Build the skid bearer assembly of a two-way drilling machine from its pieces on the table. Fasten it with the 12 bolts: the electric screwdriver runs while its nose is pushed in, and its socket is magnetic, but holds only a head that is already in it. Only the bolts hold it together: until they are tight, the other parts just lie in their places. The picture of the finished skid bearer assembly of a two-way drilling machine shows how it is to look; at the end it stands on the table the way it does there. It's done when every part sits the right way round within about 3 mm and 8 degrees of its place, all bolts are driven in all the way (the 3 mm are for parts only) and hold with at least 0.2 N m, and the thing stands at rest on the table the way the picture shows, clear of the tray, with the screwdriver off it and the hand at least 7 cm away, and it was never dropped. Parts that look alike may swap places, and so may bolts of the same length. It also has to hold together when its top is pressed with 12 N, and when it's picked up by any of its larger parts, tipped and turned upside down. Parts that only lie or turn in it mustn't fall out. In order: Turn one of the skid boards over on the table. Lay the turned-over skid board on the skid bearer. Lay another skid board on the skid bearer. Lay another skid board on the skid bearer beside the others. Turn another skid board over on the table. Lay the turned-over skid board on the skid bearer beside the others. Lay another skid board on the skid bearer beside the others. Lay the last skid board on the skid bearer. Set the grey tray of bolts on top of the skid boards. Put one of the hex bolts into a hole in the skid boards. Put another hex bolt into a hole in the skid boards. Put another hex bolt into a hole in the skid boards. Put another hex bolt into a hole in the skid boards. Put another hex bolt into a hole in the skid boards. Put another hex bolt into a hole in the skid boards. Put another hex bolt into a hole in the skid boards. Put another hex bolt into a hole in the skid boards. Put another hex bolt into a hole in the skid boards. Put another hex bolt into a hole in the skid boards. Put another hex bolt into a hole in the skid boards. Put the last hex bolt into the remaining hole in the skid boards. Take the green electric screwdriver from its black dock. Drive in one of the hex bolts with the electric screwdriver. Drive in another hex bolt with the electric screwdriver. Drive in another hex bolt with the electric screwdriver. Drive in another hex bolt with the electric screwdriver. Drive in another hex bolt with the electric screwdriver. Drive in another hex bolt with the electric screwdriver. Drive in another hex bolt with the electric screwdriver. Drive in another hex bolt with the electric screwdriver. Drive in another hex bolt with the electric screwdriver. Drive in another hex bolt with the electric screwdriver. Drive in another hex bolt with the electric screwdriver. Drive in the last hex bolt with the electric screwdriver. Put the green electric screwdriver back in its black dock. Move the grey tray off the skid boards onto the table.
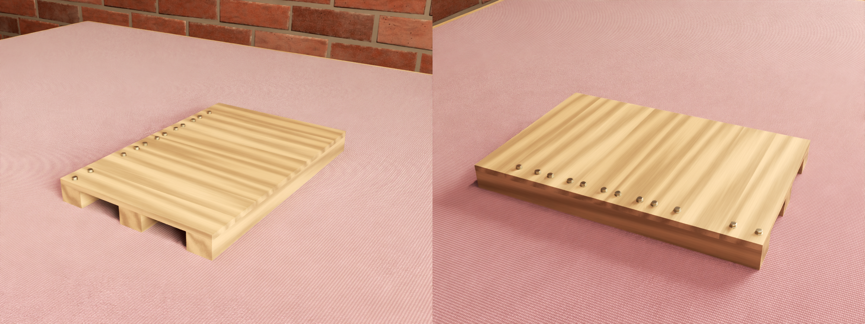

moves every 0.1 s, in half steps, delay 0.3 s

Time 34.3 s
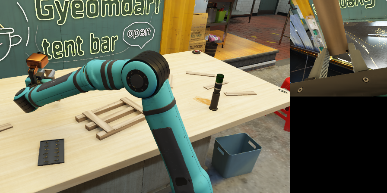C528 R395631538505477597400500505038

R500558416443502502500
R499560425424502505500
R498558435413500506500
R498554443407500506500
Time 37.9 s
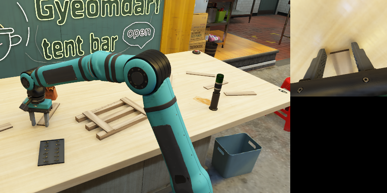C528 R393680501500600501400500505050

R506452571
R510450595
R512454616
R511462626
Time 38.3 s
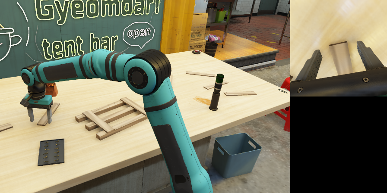C528 R394675506500600501400500505070

R509474626
R508488615
R506502592
R506512566
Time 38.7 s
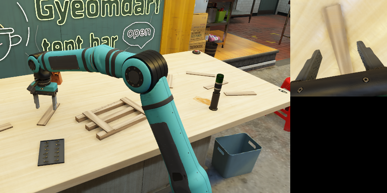C528 R395668528500600500400500505070

R504514537
R502512515
hold
hold
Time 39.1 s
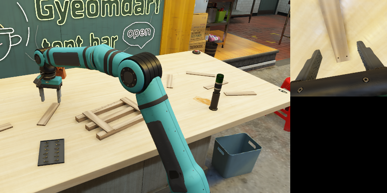C528 R395670539500600500400500505070

hold
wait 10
R502500501500500500478
R504504499
R504514499
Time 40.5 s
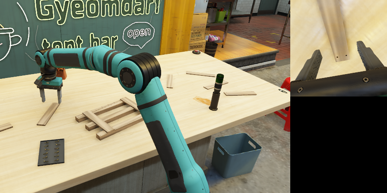C528 R395671539500600501400500505070

R504524501
R503532503
R503534503
R503528503
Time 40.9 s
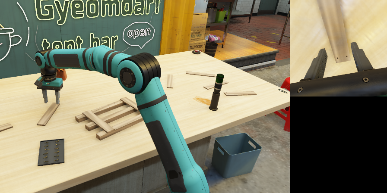C528 R395673539500600501400500505048

R502520501
R502514501
R501508498
hold
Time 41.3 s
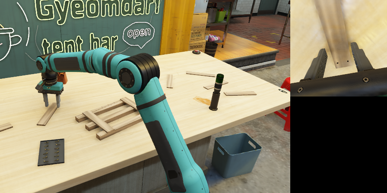C528 R395678540500600501400500505048

hold
hold
hold
hold
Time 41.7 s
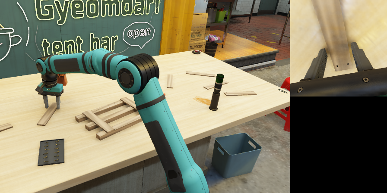C528 R395680539500600501400500505048

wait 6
R502498499
R502500499
hold
R502500499
hold
hold
hold
hold
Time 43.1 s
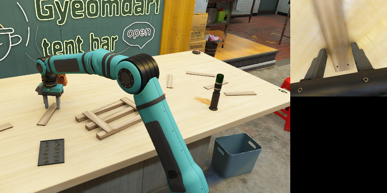C528 R395680539500600501400500505048

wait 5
R502496499500500500474
hold
hold
hold
R502494501
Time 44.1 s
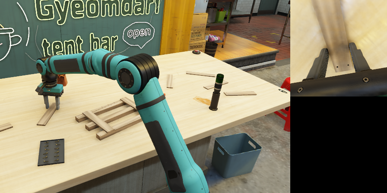C528 R395680539500600501400500505038

R502488501
R504480501
R504470499
R502464499
R502464501
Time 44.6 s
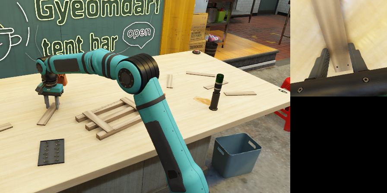C528 R395679539500600501400500505037

R500472500
hold
hold
hold
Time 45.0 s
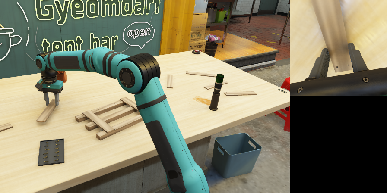C528 R395674539500600501400500505037

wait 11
R507492496499498502500
R515488492499494502500
R532478482500486500500
R550470471500476500500
R572462454500464500500
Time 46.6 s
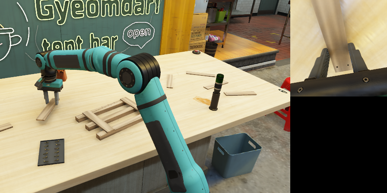C528 R396673539500600501400500504037

R590458441500456500500
R603462432500450500500
R611472426500446500500
R614484425500444500500
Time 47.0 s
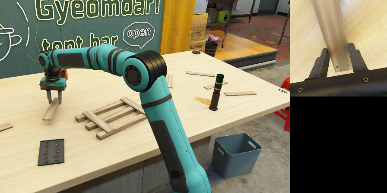C528 R404669534500600501401500490037

R614490423500444500500
R611498426500446500500
R605506433498450499500
R591516447498458499500
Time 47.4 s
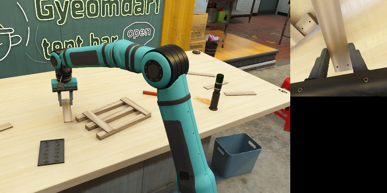C528 R424665521499600501410500456037

R570524462498468499500
R547526476500478500500
R524524488
R510514495
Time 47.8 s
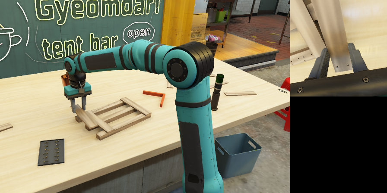C528 R439667511499600501424500435037

hold
R500500500
R502498501
hold
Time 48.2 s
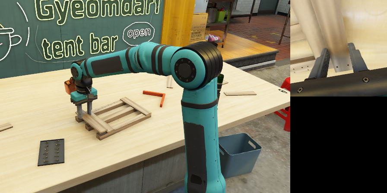C528 R442671510499600501428500431037

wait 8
R501498498
R501502498
R499504498
R498508499
R498510499
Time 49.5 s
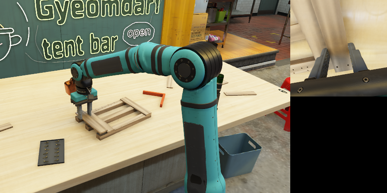C528 R442671510499600501428500431037

R498510499
R500508500
hold
R504500501
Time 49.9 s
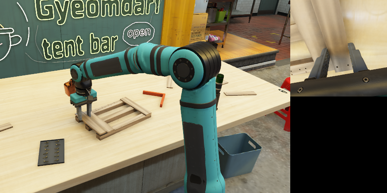C528 R441673510499600501428500431037

R506498502
hold
hold
hold
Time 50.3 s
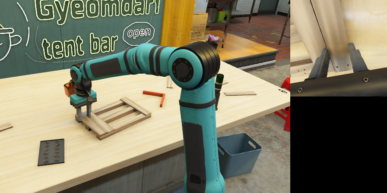C528 R441674510499600501428500431037

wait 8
R502498499500500500514
R502498499500500500507
hold
hold
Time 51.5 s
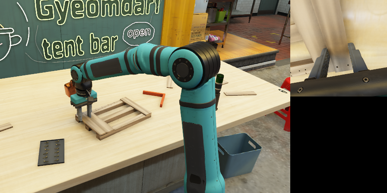C528 R442674511499600501428500431038

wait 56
R502496501
R502490501
R499480498500498500500
R490464493500494500500
R473452486500486500526
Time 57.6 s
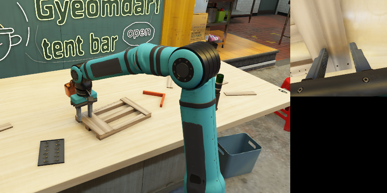C528 R442674511499600501428500431044

R446442478500476500500
R422442469500466500500
R398448464500456500500
R383456457500450500500
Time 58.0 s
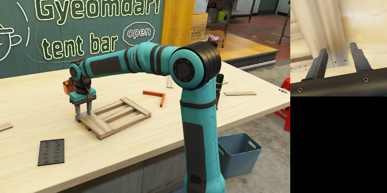C528 R438667509499600501432500426070

R375468457500448500500
R374476454500446500500
R372484454498446501500
R372488454498444501500
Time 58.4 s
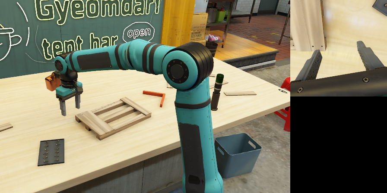C528 R423660503500600501450501413070

R369490455498444501500
R369490457499444502500
R369494455499444502500
R372500454499444502500
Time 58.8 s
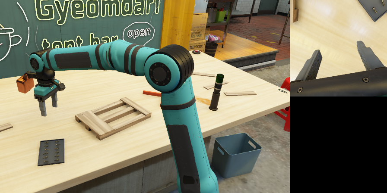C528 R401658496500600500480500402070

R372506454499446502500
R372510454499446502500
R370514453500446500500
R369516455500444500500
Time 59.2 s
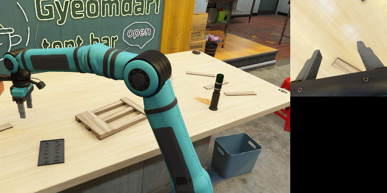C528 R380657488499600500512500401070

R372522452500446500500
R379528452499448502500
R388538455498452501500
R403542461499458502500
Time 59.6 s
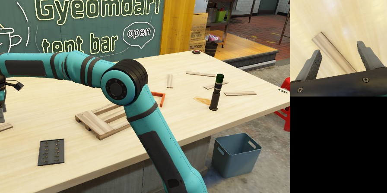C528 R355661480500600500546500411070

R425544472499468502500
R452536480499478502500
R474524488
R492512493
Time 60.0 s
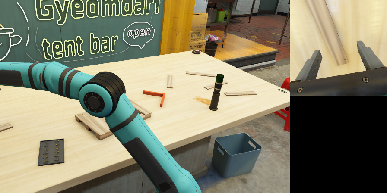C528 R339667474500600500565500424070

R499504498
R502500499500500500500
hold
hold
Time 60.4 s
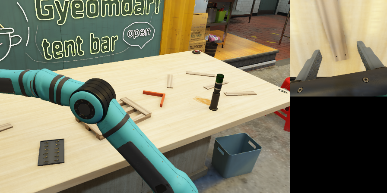C528 R335671471499600499570500429070

hold
hold
hold
hold
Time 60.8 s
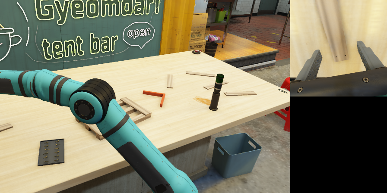C528 R334671471499600499570500429070

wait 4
R502496501500500500478
R502500501
R502506501
R504516501
R505524504
R505526504
R505524504500502500500
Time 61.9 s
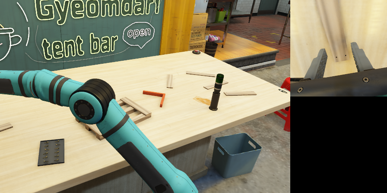C528 R334672472500600499570500429048

R506520502
R504514501
hold
R502500499
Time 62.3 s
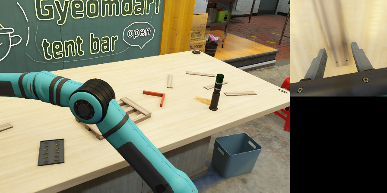C528 R335677472500600499570500429048

hold
hold
hold
hold
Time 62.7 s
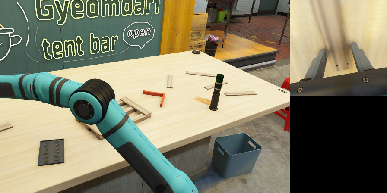C528 R335679472500600499570500428048

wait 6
R502500501
R502504501
R502506501
hold
hold
hold
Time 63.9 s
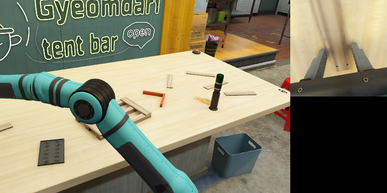C528 R335680472500600499570500428048

R502496499
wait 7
R502498501
hold
hold
hold
hold
hold
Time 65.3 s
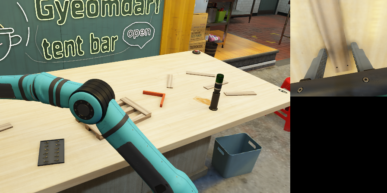C528 R335680472500600499570500428048

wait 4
R502496499499500502474
hold
hold
R502498499500500500500
hold
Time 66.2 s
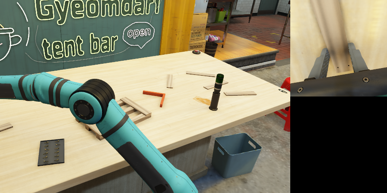C528 R335680472499600499570500428038

R502492501
R502486501
R502476501
R502466501
R502464501
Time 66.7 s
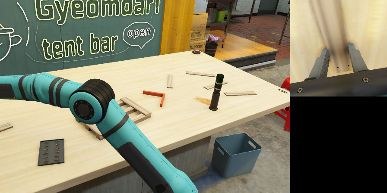C528 R335680472499600499570500428037

R502466501
R502478499
R502486499
hold
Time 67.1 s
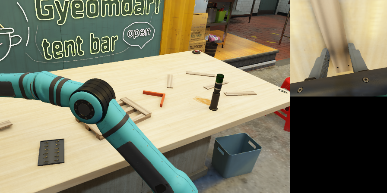C528 R335675472499600499570500428037

hold
hold
hold
hold
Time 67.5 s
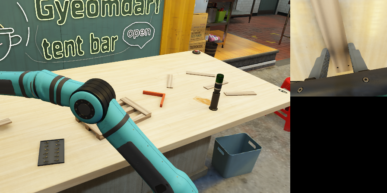C528 R335674472499600499570500428037

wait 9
R508492502500502500500
R517486505500506500500
R537476515500512500500
R560464524500520500500
R582458534500530500500
R598452541502538501500
R609456547502542501500
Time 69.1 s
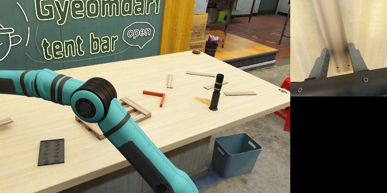C528 R338672474499600499567500426037

R616460547502544501500
R621468548500544500500
R625474549500546500500
R625480549500546500500
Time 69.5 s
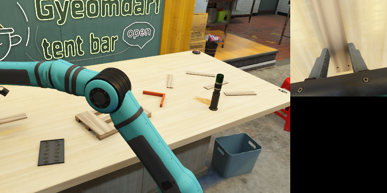C528 R353665480499600500550500413037

R628484548501546498500
R628486548501546498500
R628486546501546498500
R630486549500546500500
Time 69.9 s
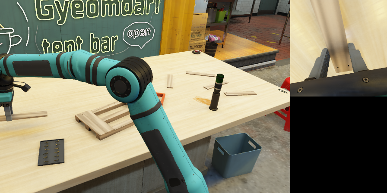C528 R373662489499600500526500403037

R628486548500546500500
R627488550500546500500
R627492550501546498500
R625498551501544498500
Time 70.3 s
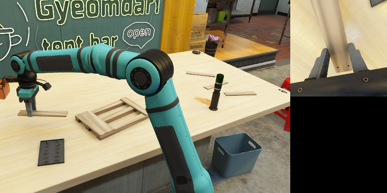C528 R394660497499600500499500400037

R623500551501544498500
R623504551502546501500
R625506549502546501500
R626510547502546499500
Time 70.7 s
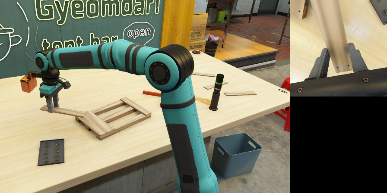C528 R414659505499600500473499404037

R623514549501544498500
R617522547501544498500
R612532545500540500500
R593538538500534500500
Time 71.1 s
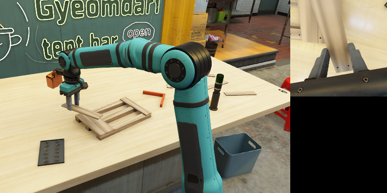C528 R434661514499600500449500414037

R573540530501524498500
R547534518501516498500
R526526510
R512514503
